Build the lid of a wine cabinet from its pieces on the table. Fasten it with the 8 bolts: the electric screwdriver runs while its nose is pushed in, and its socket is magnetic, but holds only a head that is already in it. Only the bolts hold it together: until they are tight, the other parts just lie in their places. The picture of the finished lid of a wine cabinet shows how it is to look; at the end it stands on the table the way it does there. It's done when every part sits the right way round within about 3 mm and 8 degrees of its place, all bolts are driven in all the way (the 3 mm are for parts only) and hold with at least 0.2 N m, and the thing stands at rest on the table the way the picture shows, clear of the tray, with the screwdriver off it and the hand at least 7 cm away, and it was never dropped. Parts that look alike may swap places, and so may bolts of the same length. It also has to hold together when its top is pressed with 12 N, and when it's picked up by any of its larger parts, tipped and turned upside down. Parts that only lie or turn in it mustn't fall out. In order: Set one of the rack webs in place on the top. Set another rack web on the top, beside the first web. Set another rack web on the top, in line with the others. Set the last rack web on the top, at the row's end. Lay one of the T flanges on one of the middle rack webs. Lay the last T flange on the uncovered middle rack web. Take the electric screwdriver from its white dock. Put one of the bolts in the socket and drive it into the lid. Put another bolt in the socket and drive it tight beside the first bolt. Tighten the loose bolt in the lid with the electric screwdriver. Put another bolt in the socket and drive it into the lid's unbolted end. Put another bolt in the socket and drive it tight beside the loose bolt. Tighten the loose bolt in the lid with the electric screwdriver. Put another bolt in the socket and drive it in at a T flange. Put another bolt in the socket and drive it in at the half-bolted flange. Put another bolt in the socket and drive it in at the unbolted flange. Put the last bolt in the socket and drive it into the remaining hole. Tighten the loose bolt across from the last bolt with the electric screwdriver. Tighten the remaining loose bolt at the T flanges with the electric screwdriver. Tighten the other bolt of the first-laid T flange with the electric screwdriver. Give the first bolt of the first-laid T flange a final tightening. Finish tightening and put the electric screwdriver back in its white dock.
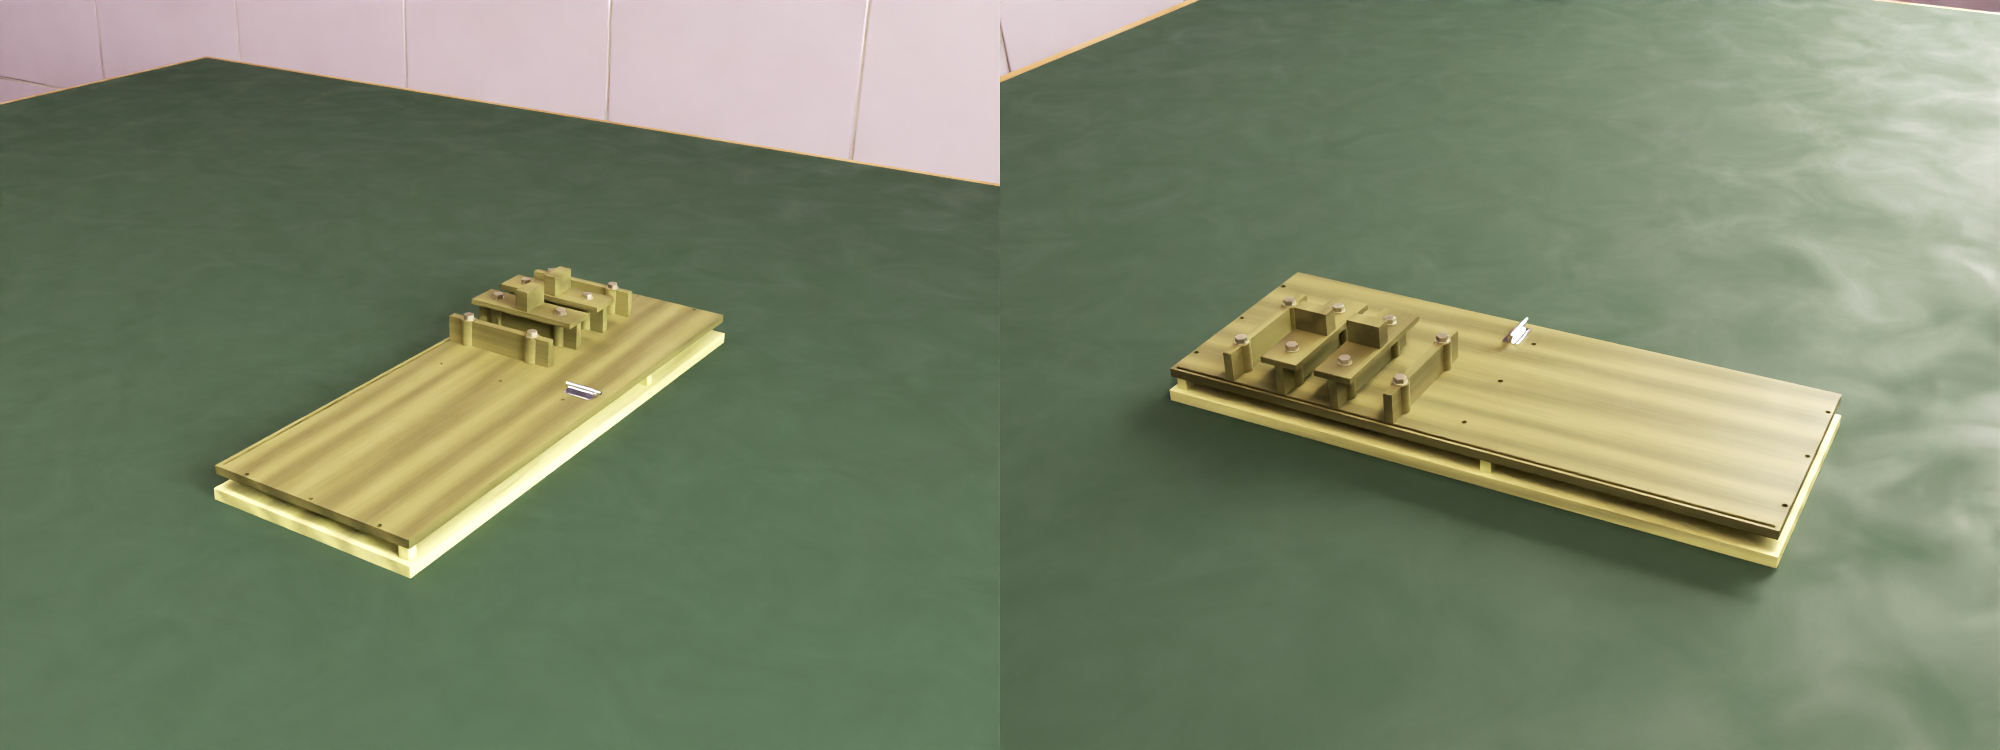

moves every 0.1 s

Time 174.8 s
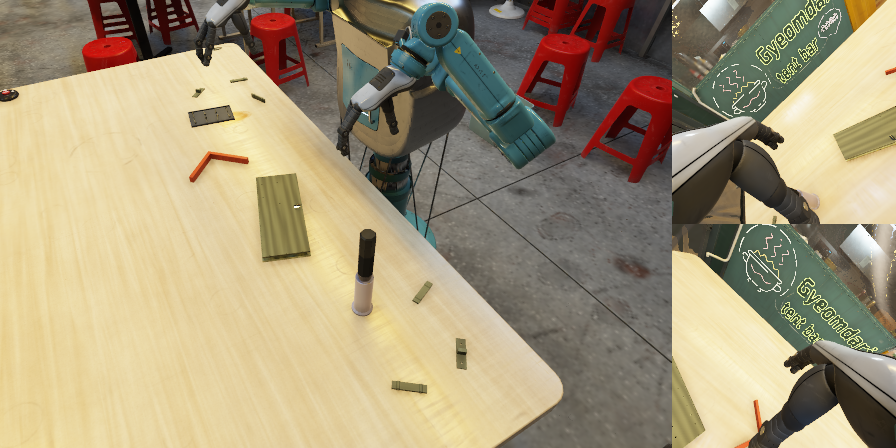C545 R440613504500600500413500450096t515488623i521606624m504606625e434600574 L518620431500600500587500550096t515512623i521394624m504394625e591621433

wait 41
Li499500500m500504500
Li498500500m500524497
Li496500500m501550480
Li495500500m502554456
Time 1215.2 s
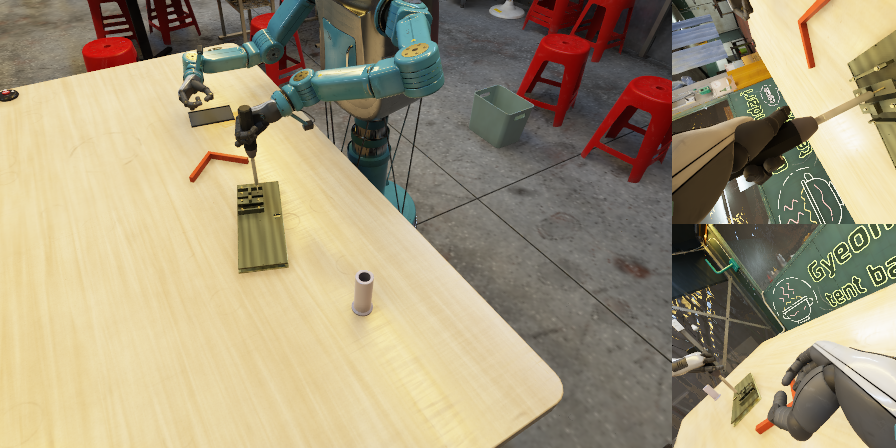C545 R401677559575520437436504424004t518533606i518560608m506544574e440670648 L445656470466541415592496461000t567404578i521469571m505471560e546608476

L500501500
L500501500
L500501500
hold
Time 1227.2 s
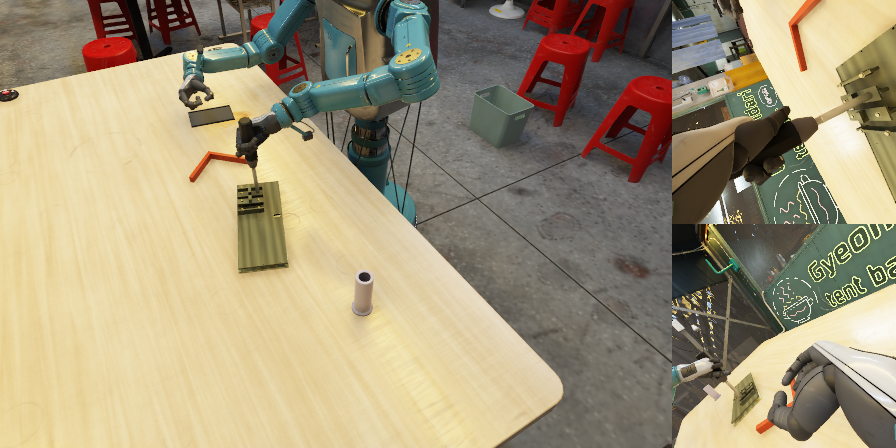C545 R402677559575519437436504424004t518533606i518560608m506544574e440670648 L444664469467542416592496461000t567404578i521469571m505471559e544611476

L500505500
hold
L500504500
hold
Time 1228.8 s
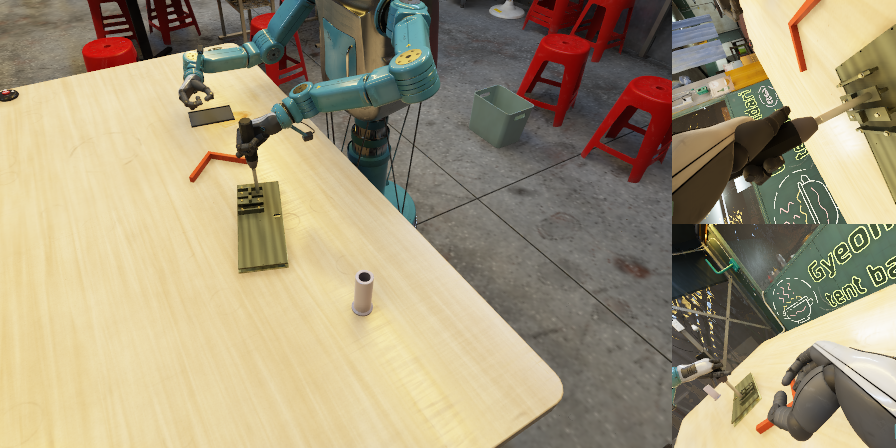C545 R402677559575519437436504424004t518533606i518560608m506544574e440670648 L444664469466542416592496461000t566404578i521469571m505471559e544611476

hold
hold
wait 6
L500501500
L500498500
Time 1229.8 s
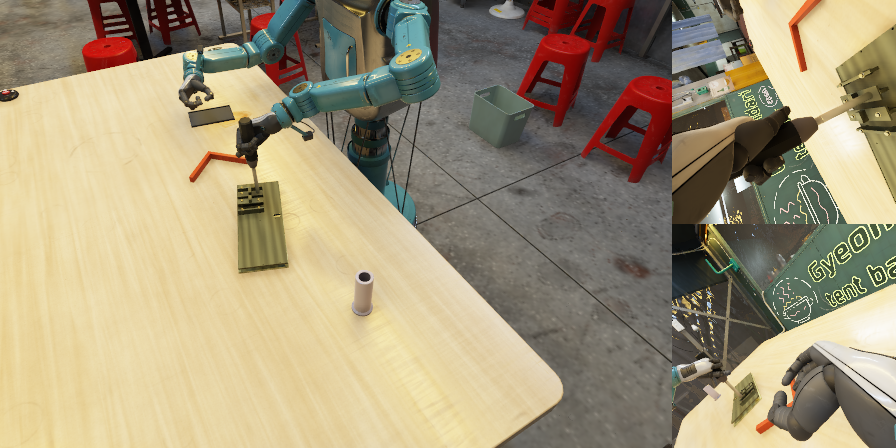C545 R402677559575519437436504424004t518533606i518560608m506544574e440670648 L444664469467543416592496461000t566404578i521469571m505471559e544611476

L500497501
L500497503498500500500
L498497511492500499500
L496497520486500498500
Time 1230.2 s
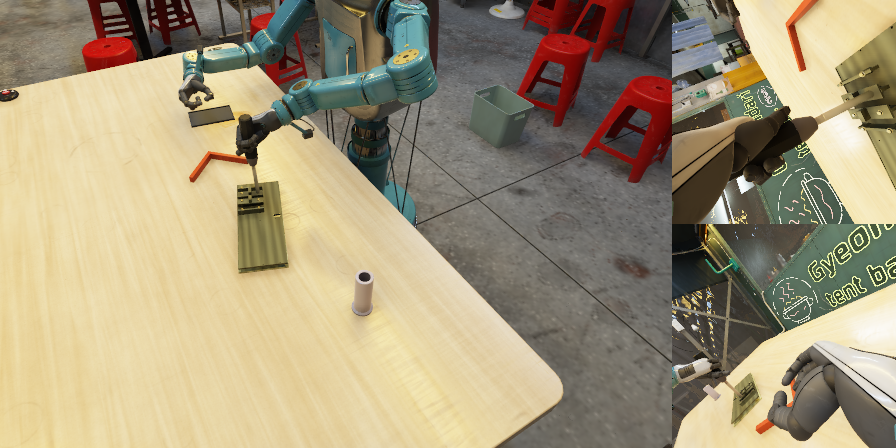C545 R402677559575520437436504424004t518533606i518560608m506544574e440670648 L444662472467537413592492462000t567404578i521469571m505471559e543611476

L496498525483500497500e471501504
L496499526482500497500
L496500526483500497500
L496501525483500497500
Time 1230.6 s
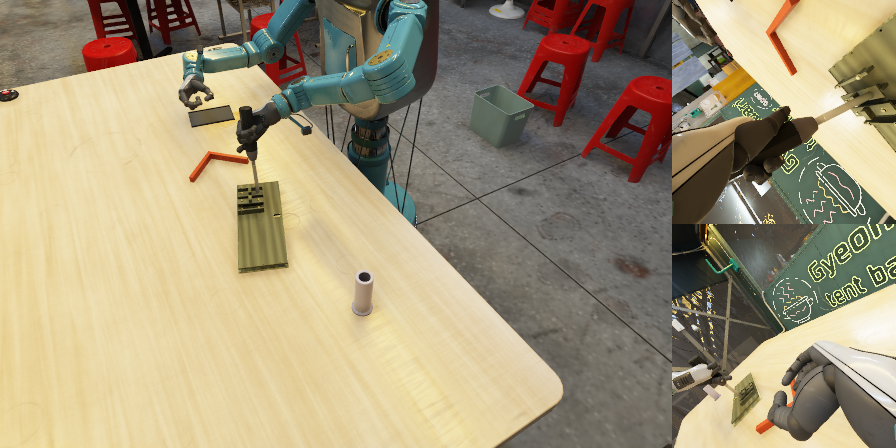C545 R402677559575520437436504424004t518533606i518560608m506544574e440670648 L442661482468515406591479465000t567404578i521469571m505471559e530612478

L496502524484500498500
L497502523485500498500e469507511
L498500517489500498500
L498499511493500499500
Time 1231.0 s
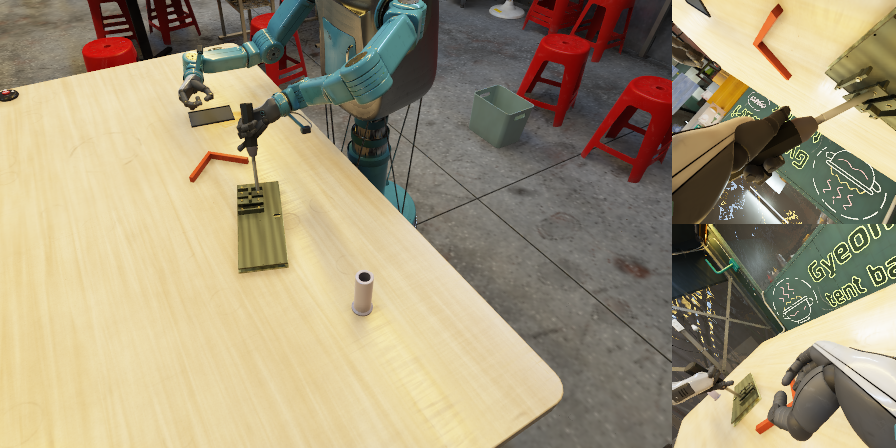C545 R401677559575519437436504424004t518533606i518560608m506544574e440670648 L441661490468498405590470470000t567404578i521469571m505471559e519615482

L499496507497500499500
L500493505
L499489504
L499489504
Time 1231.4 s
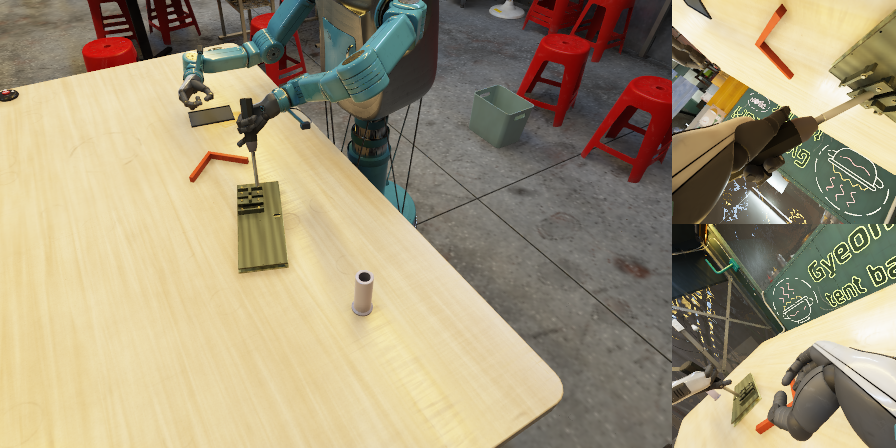C545 R401677559575520437436504424004t518533606i518560608m506544574e440670648 L441658492468496405590468470000t567404578i521469571m505471559e517615483

L499492502
hold
hold
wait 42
L500498500501500500500
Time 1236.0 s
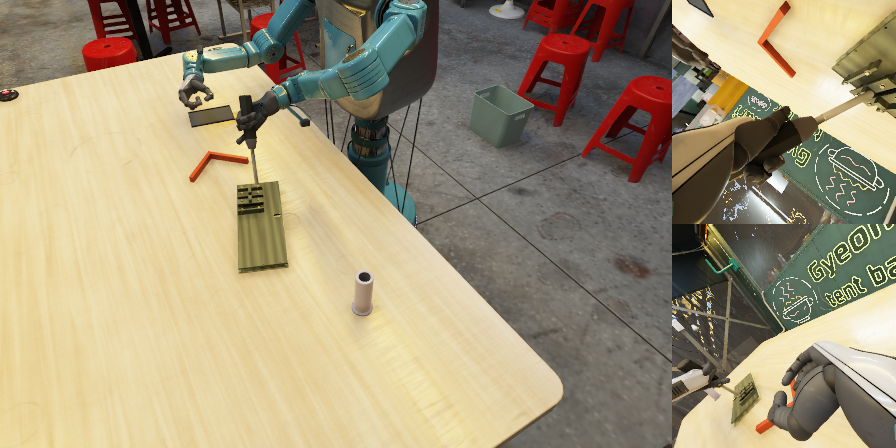C545 R401677559575520437436504424004t518533606i518560608m506544574e440670648 L441657493468496405590469470000t567404578i521469571m505471559e517614483

L499492497504500501500
L497487491509500502500
L495487482514500502500
L492491475516500503500e524488491
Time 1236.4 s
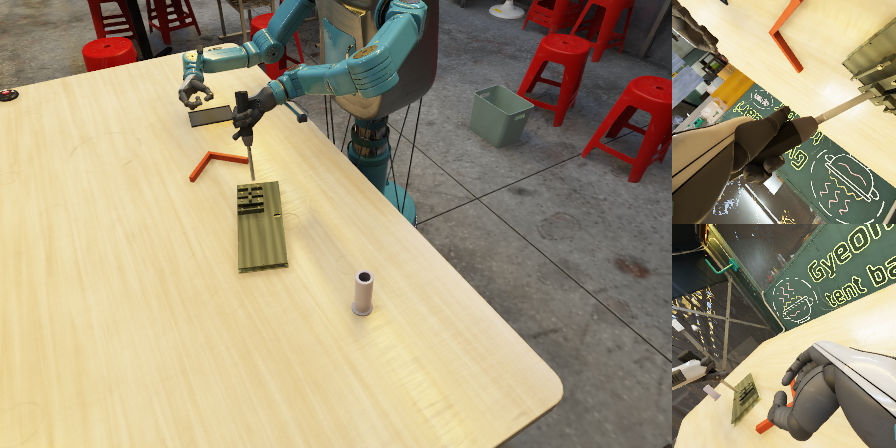C545 R401677559575519437436504424004t518533606i518560608m506544574e440670648 L439653488468508406591475467000t567404578i521469571m505471559e522611481

L491495470518500503500
L491498469518500503500
L492500468518500503500
L493505469517500503500
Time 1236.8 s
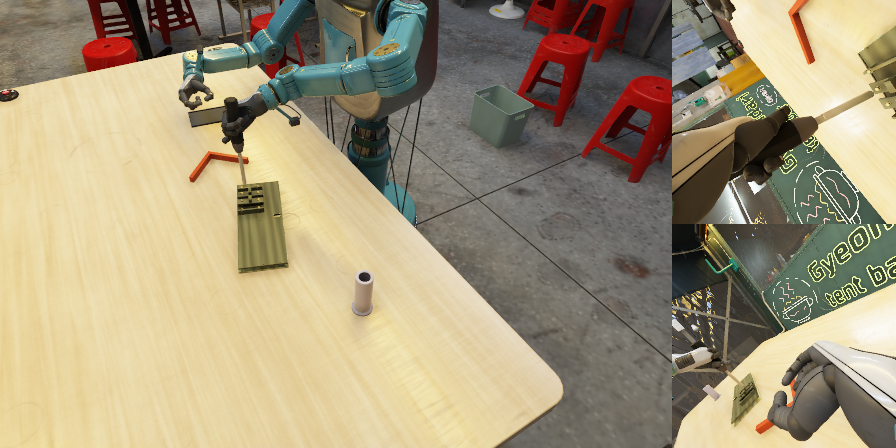C545 R402677559575520437436504424004t518533606i518560608m506544574e440670648 L435654475467529410592489463000t567404578i521469571m505471559e532609478

L495508473515500503500
L498511481512500502500
L500512490507501501500e505502499
L500511497
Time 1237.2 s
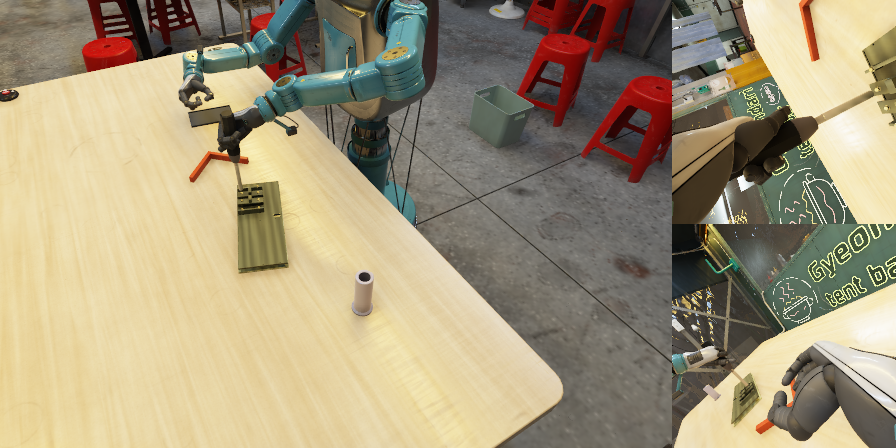C545 R402677559575519437436504424004t518533606i518560608m506544574e440670648 L434659468466541415592496461000t567404578i521469571m505471559e536610477

L500506500501500500500
hold
hold
hold
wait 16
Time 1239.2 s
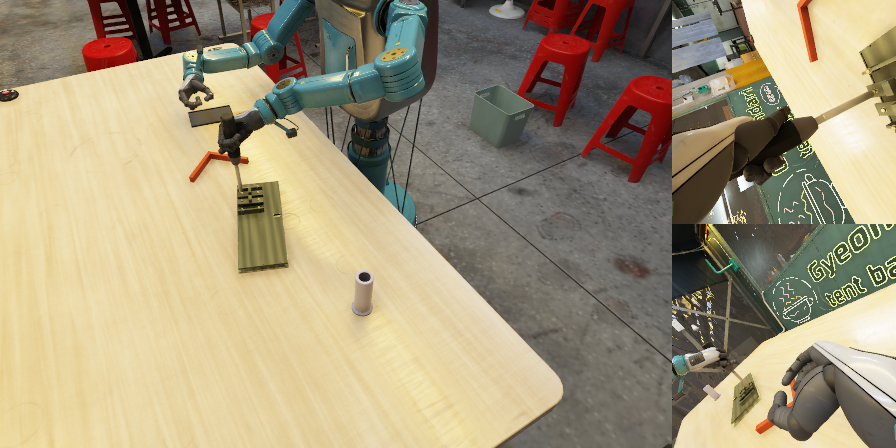C545 R401677559575519437436504424004t518533606i518560608m506544574e440671648 L434660468466541415592496462000t567404578i521469571m505471559e536611477

L501501501
L501502501
L501502500
L500501500
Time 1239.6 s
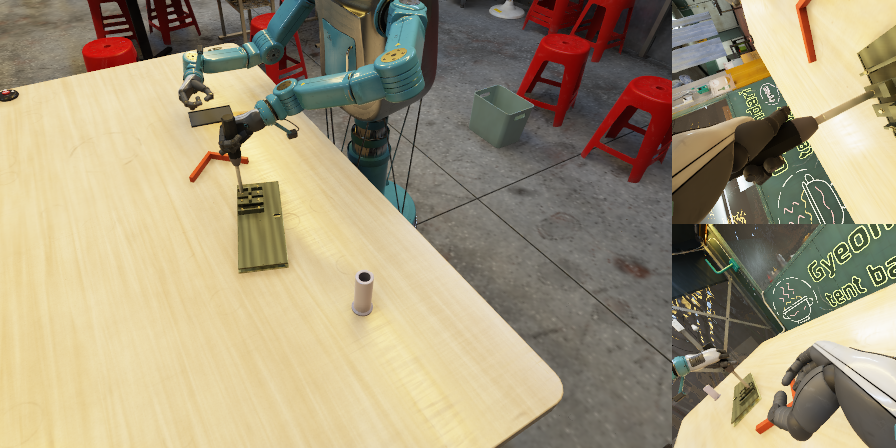C545 R401677559575520437436504424004t518533606i518560608m506544574e440671648 L435661468466541415592496462000t567404578i521469571m505471559e536611477

L499502500
L499502500
L500502500
L500504500
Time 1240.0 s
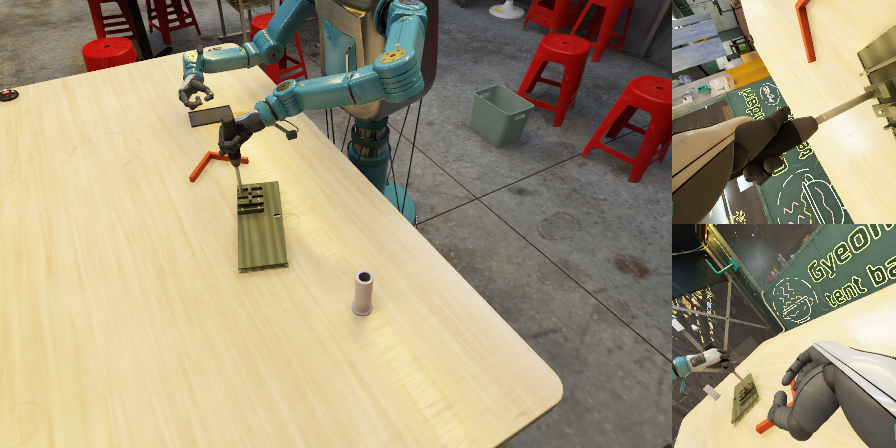C545 R402677559575520437436504424004t518533606i518560608m506544574e440671648 L434662468466541415592497462000t567404578i521469571m505471559e536611477

L500505499
L500506499
hold
hold
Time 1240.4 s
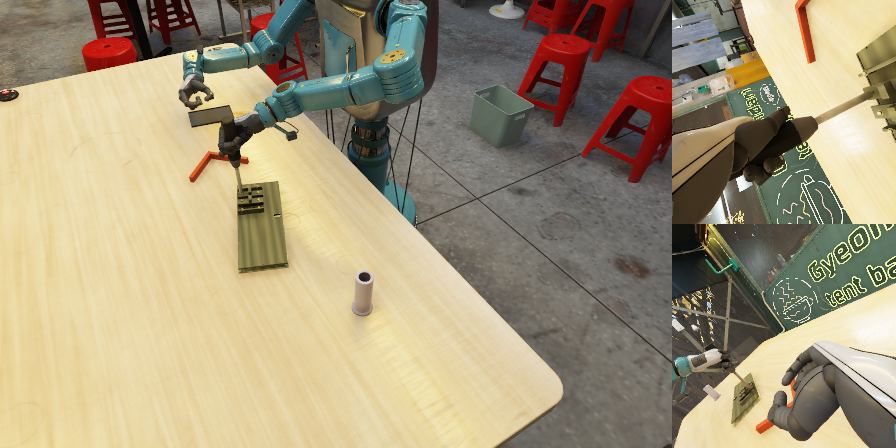C545 R402677559575520437436504424004t518533606i518560608m506544574e440671648 L434662468466541415592497462000t567404578i521469571m505471559e535612477

L500505500
L500506499
hold
hold
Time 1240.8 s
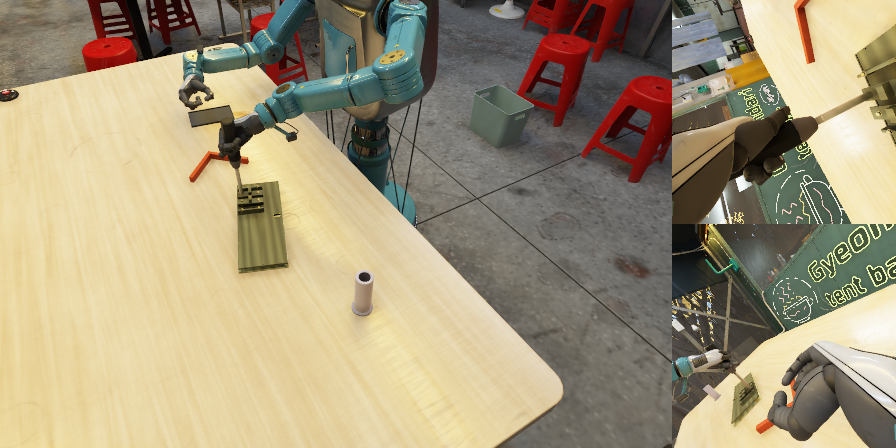C545 R402677559575519437436504424004t518533606i518560608m506544574e440671648 L434663468466542416592497462000t567404578i521469571m505471559e535612477

hold
hold
hold
hold
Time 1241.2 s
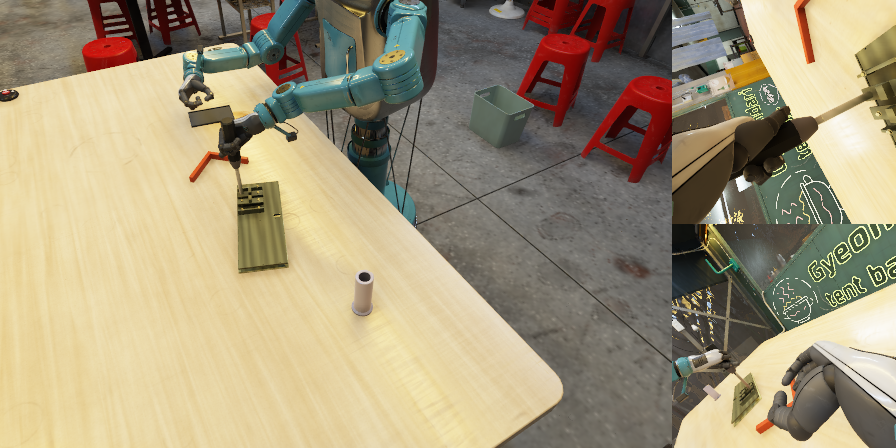C545 R402677559575519437436504424004t518533606i518560608m506544574e440671648 L434663468466542416592497462000t567404578i521469571m505471559e535612477

hold
hold
L500505500
L500506500
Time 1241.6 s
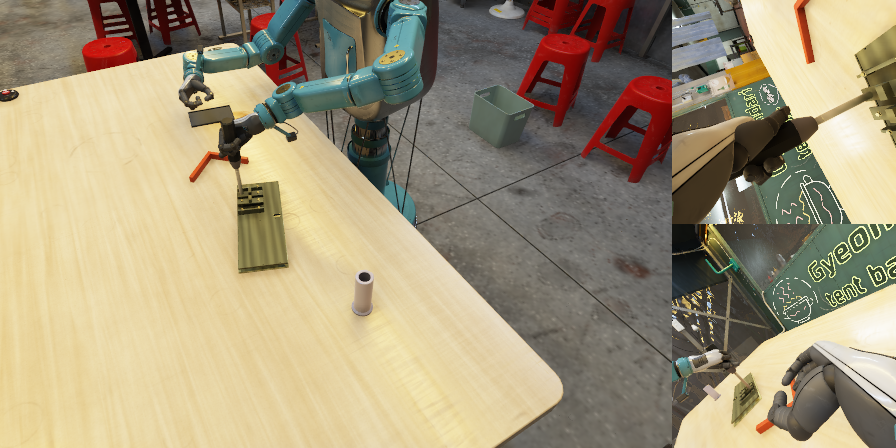C545 R402677559575519437436504424004t518533606i518560608m506544574e440671648 L434663468466542416592497462000t567404578i521469571m505471559e535612477

hold
hold
hold
hold
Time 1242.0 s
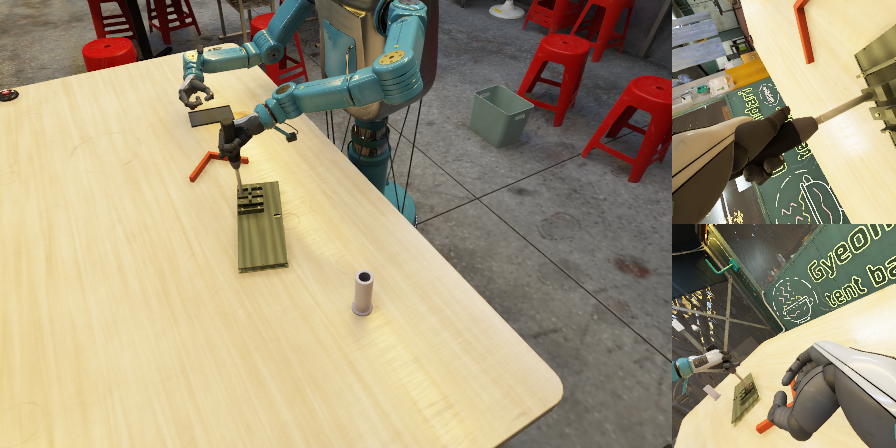C545 R402677559575520437436504424004t518533606i518560608m506544574e440671648 L434664468466542416592497462000t567404578i521469571m505471559e535612477

hold
hold
hold
L500505500
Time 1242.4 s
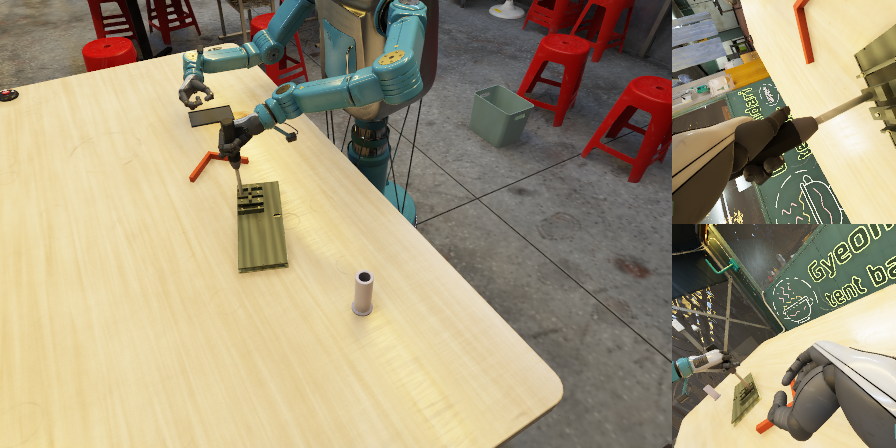C545 R402677559575520437436504424004t518533606i518560608m506544574e440671648 L434664468466542416592497462000t567404578i521469571m505471559e535612477

hold
hold
L501505500
hold
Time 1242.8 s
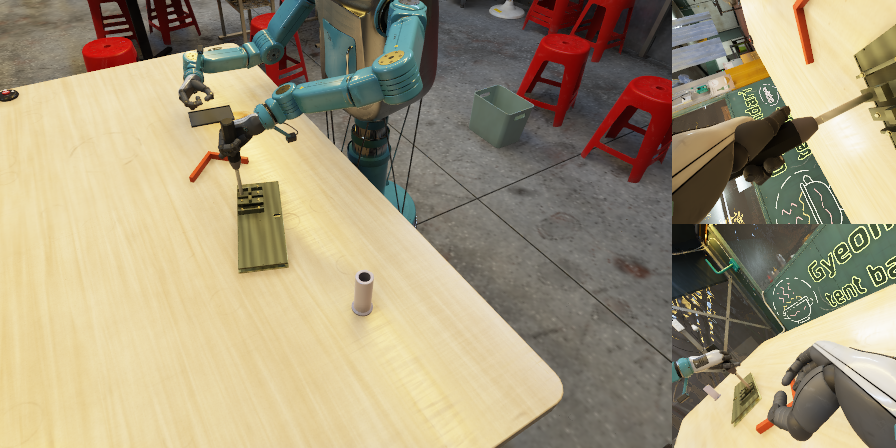C545 R402677559575520437436504424004t518533606i518560608m506544574e440671648 L434664468466542415592497462000t567404578i521469571m505471559e535613477

hold
L500505500
hold
hold
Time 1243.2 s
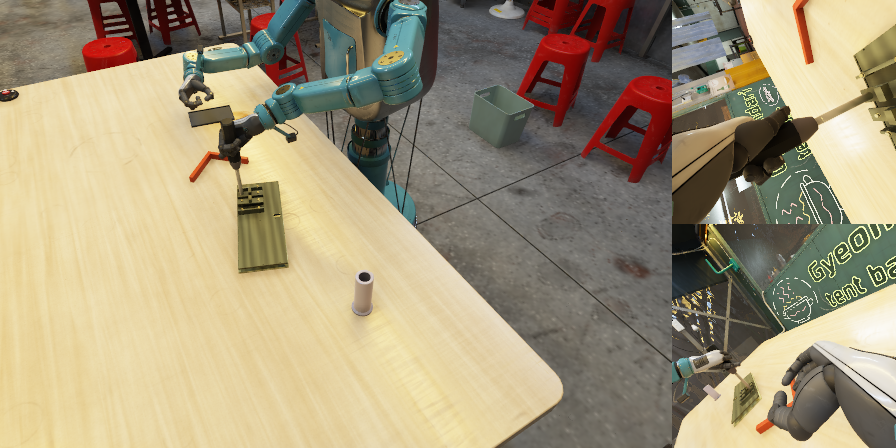C545 R402677559575520437436504424004t518533606i518560608m506544574e440671648 L434664468466541415592497462000t567404578i521469571m505471559e535613477

hold
L501505499
hold
hold
